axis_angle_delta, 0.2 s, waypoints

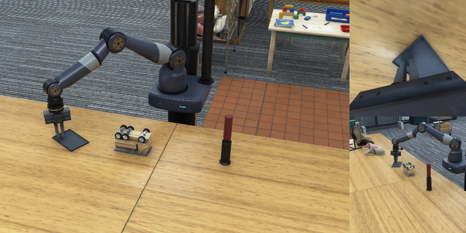R 580 -373 18, 11 8 -99, -57 82 0, 10. Base. Camera 2003 548 1120, -82 -23 -53, -27 96 1

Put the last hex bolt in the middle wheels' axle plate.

position: 0.1 0.0 -0.3; rotation: -0.47 -0.53 -0.71 0.1; gripper: 1.0
base: 0.0 0.0 0.0
